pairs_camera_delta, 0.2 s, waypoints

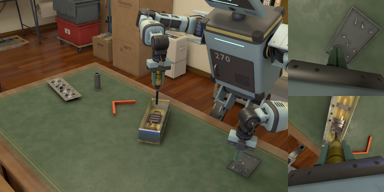R 69 -67 1565, -2 87 48, -95 12 -27, 33. L 401 267 1354, -8 85 52, 92 26 -30, 2. Base. Camera 918, 2 -88 -48

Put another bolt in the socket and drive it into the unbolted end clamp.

R: position x=+36 y=+6 z=-37 rotation rx=+0.0 ry=-0.1 rz=+0.0 grip=-32 | L: position x=-24 y=-20 z=+18 rotation rx=+7.6 ry=-12.5 rz=+1.7 grip=-2 | base forward=+0 left=+0 turn_left=+0.0
